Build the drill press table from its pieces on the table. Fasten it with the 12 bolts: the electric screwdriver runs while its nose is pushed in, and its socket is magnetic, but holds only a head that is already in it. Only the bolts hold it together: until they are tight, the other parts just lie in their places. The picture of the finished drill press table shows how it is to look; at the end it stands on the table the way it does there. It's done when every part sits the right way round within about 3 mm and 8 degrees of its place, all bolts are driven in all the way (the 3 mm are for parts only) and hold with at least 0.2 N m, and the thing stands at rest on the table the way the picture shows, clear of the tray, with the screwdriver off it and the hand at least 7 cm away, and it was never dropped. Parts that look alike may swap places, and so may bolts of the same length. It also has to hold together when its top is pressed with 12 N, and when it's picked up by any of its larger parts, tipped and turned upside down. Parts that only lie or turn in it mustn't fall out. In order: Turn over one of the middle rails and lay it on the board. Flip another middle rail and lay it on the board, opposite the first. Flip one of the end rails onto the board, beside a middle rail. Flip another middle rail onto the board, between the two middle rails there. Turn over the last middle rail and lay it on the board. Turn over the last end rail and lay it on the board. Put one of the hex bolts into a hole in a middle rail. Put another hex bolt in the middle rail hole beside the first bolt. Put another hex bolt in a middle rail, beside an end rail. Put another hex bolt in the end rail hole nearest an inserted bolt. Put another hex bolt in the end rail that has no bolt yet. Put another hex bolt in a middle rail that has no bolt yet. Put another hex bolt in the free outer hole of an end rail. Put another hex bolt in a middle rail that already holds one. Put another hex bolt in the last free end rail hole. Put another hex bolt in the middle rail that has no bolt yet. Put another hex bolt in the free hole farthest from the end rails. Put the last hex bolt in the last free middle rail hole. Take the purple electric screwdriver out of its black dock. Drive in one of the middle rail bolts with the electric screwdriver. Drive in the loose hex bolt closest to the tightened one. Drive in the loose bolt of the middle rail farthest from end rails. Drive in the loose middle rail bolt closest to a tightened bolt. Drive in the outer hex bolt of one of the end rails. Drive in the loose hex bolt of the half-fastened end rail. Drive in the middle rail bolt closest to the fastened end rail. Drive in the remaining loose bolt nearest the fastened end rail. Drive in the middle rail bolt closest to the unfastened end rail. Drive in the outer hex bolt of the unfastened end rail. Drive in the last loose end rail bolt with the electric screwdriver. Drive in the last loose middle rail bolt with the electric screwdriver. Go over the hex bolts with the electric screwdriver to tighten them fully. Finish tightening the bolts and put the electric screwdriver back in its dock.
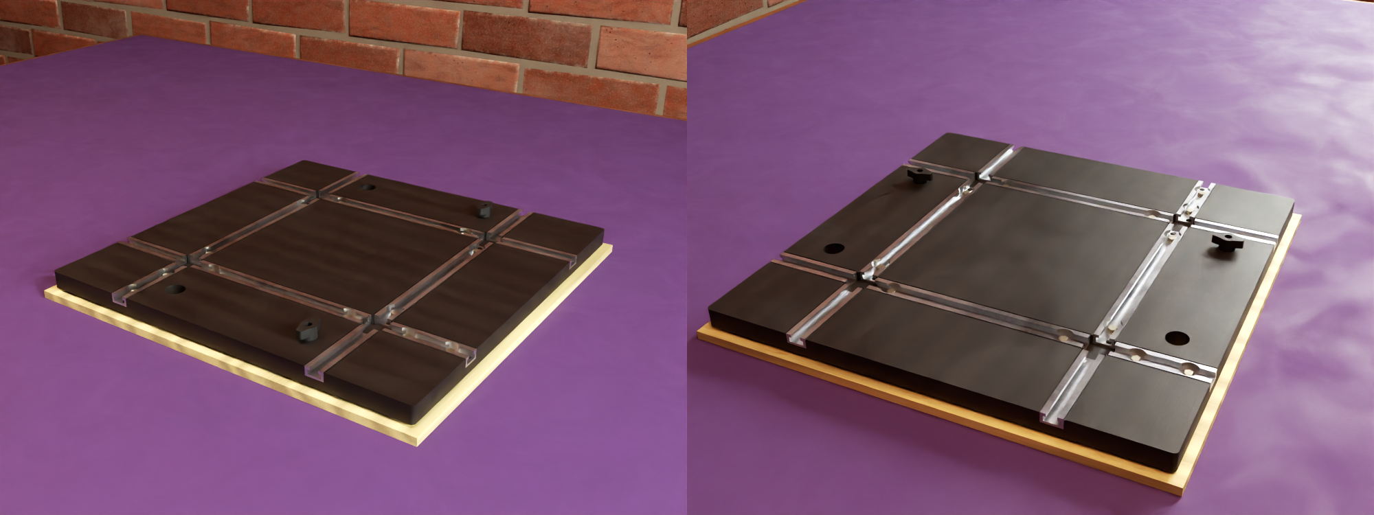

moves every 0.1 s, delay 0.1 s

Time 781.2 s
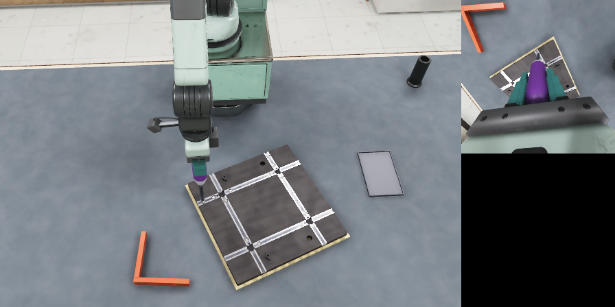C554 R480719404500600500491500600034e480595452

R500503500
R500501500
R500501499
R499500499
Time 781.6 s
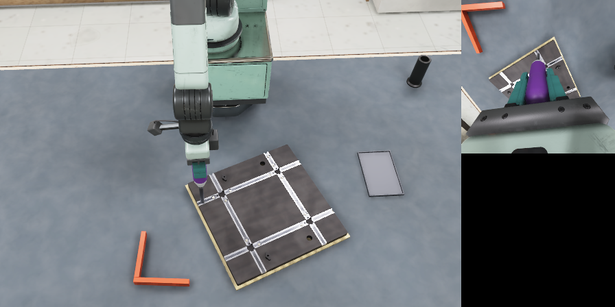C554 R480721404500600500491500600034e480596451

hold
R498500499
R498500498
R499500499
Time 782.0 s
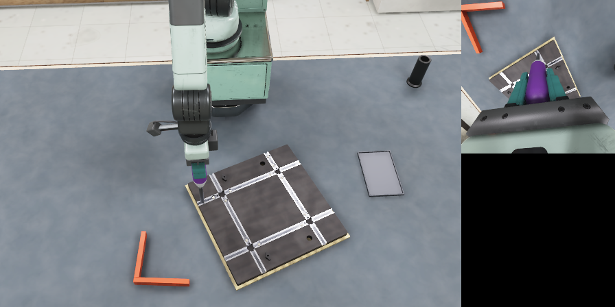C554 R480721404500600500491500600034e479596451

R500498500
R502498501
R503498502
R502499502
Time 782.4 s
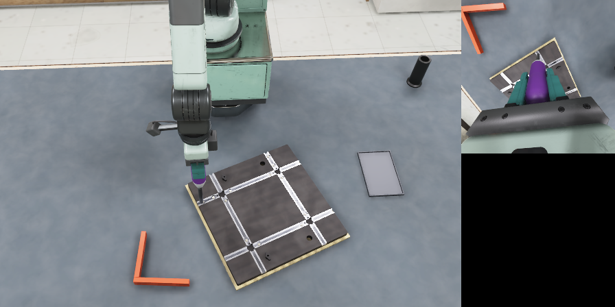C554 R480720404500600500491500600034e480596452

R501500502
R501501501
hold
R500501500
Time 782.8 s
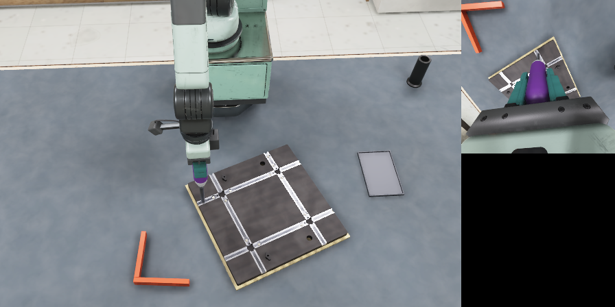C554 R481721404500600500491500600034e480596452

R500502500
R500503500
R500504500
hold
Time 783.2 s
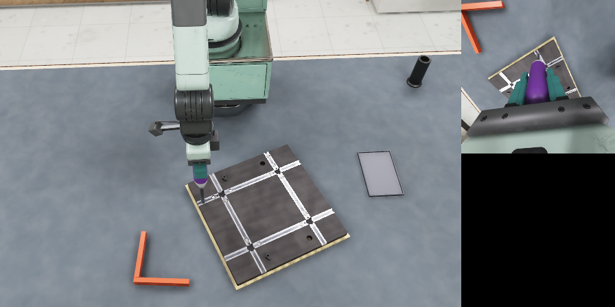C554 R481722404500600500491500600034e480596451

R500503500
hold
R500503500
hold
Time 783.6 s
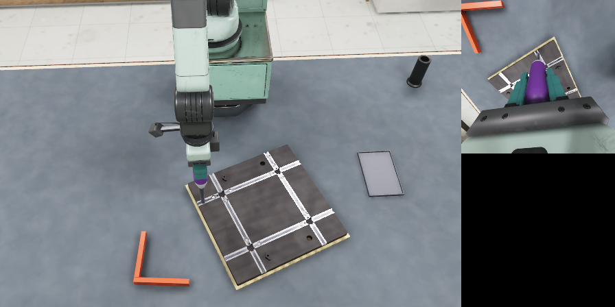C554 R481722404500600500491500600034e480596450

hold
R500503500
hold
hold
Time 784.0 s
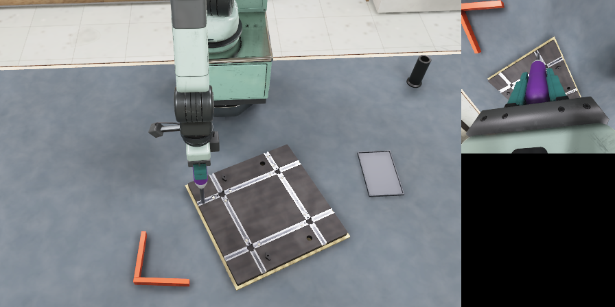C554 R481722404500600500491500600034e480596450

hold
hold
hold
hold
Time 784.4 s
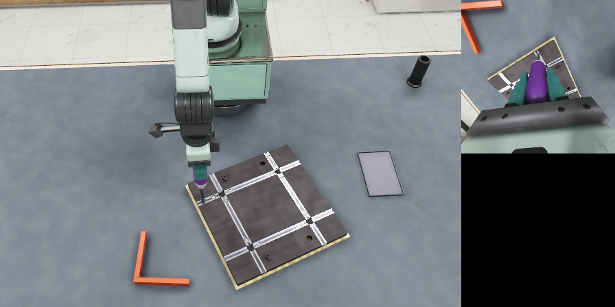C554 R481722404500600500491500600034e480596450

hold
hold
R500503501
hold
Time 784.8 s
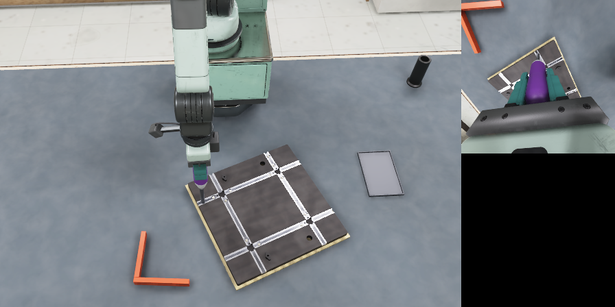C554 R481722404500600500491500600034e480596450

R500503500
hold
R500503500
R500504500
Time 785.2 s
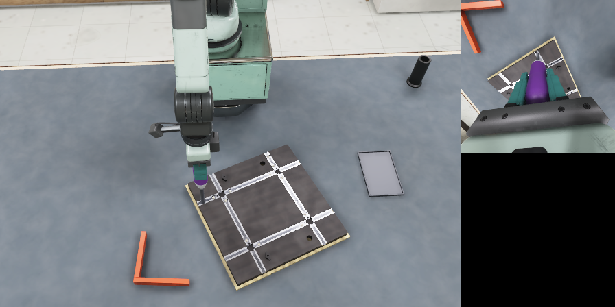C554 R481723404500600500491500600034e480597450

hold
hold
R500504500
hold
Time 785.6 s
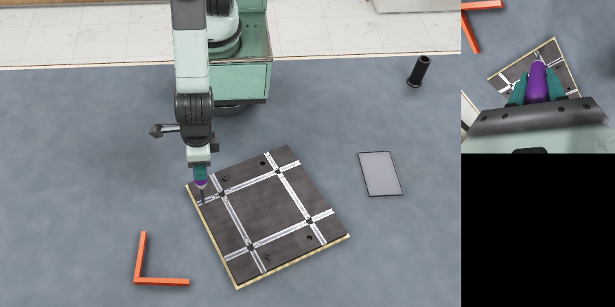C554 R481723404500600501491499600034e480597450

R500503501
hold
hold
hold
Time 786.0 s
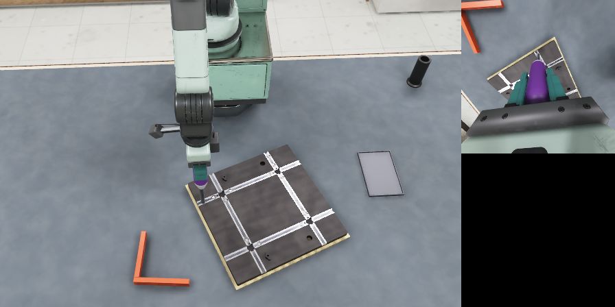C554 R480723404500600500491500600034e480597450

hold
hold
hold
hold
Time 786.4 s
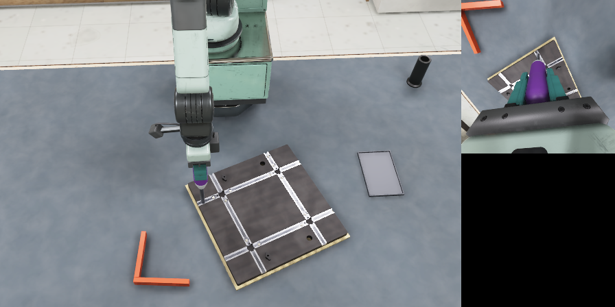C554 R481723404500600500491500600034e480597450

R500501500
R500499501
R500499501
R500500501
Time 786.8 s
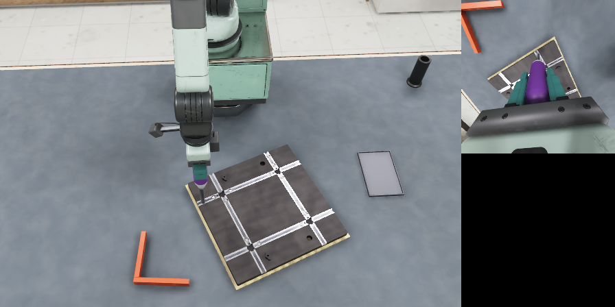C554 R480722404500600500491500600034e480596451

R500502500
R500504500
R500505500
R500505501
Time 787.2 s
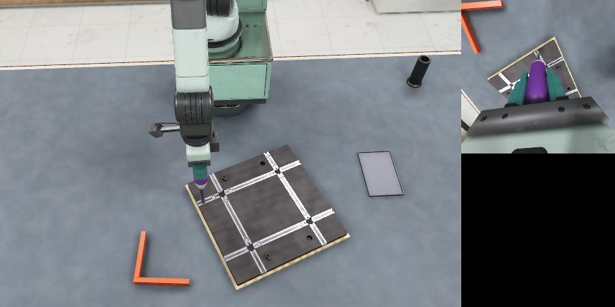C554 R481723404500600500490500600034e480597450

hold
hold
hold
hold
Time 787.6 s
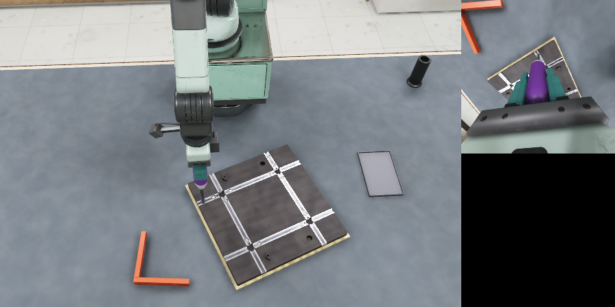C554 R480723404500600500491500600034e480597450

hold
hold
hold
hold
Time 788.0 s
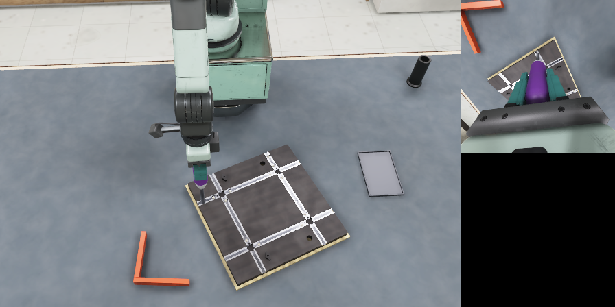C554 R480723404500600500491500600034e480597450

R500502500
R501498500
R502491501
R506482503
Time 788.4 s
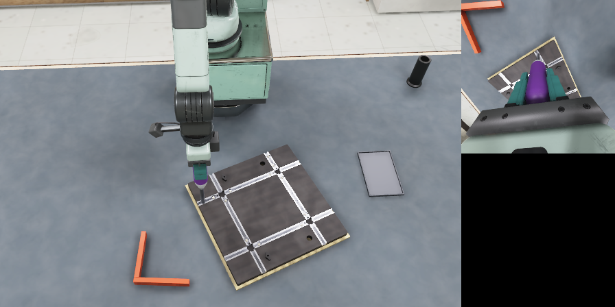C554 R481721404499600500491500600034e480596451

R511477504
R517485507
R520494509
R514500506
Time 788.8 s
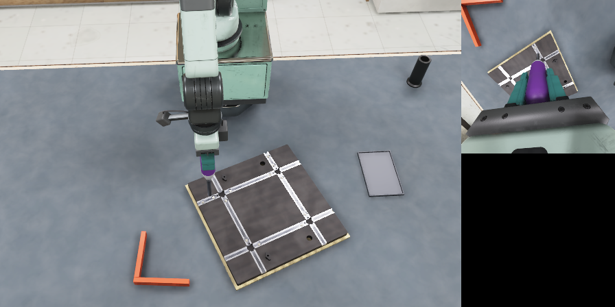C554 R487715407500600500491500600034e483592457

R508502503
hold
R501500501
hold
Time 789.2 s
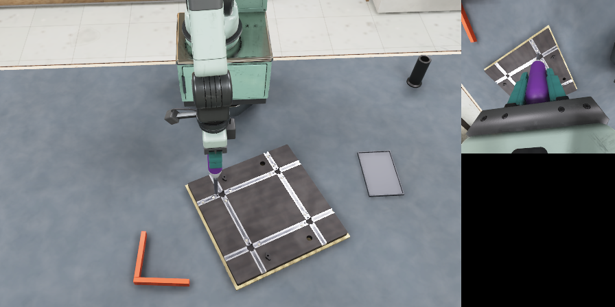C554 R489716408500600500491500600034e484592457

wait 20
R498503500
R496507500
R497508500
R498507500
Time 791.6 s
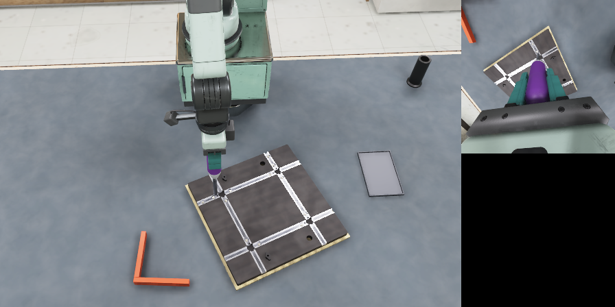C554 R488719408500600500491500600034e484593454

R500504500
R500503500
hold
R500501500
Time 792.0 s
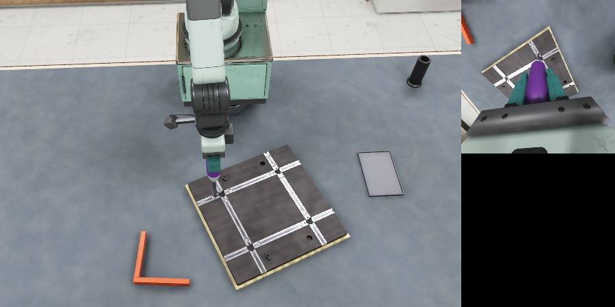C554 R488721408500600500491500600034e484594453

R501501500
R502501501
R503501501
R502500501
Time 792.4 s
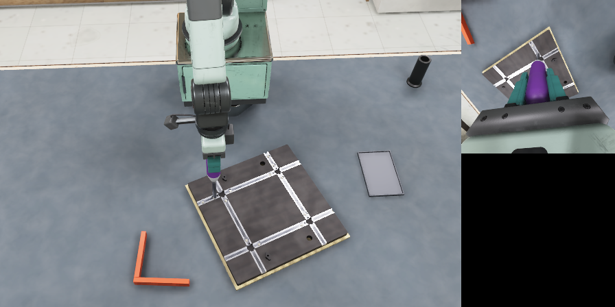C554 R489721408499600500491500600034e484594453

hold
R500499500
R499498499
R497498499
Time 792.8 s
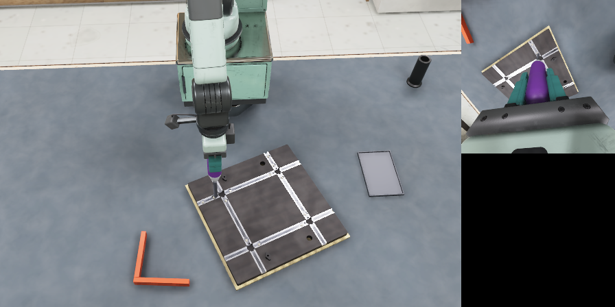C554 R489721408500600500491500600034e484594453

R497499499
R498500499
R499500499
R499501499
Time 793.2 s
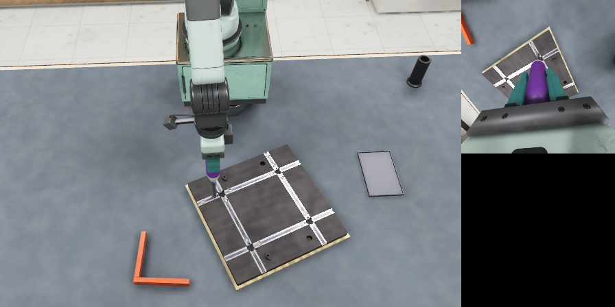C554 R488721408500600500491500600034e483594453

R499502500
R500503501
R500504501
R500504500
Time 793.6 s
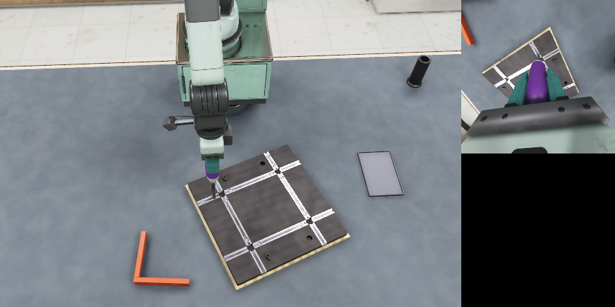C554 R488721408500600500491500600034e483595453

R500505500
hold
hold
hold
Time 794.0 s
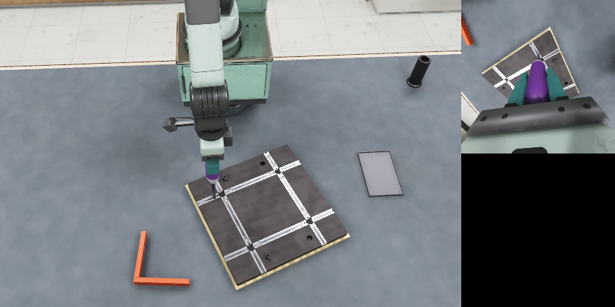C554 R488722408500600500491500600034e483595452

hold
hold
hold
hold
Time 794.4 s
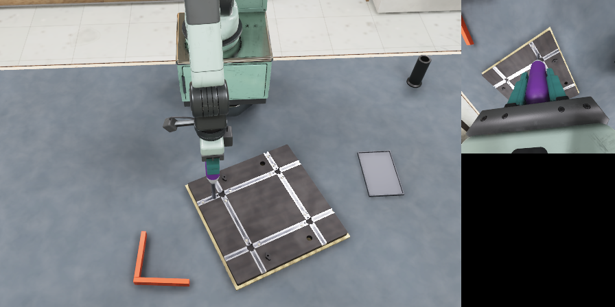C554 R488722408500600500491500600034e483595452

hold
hold
hold
hold
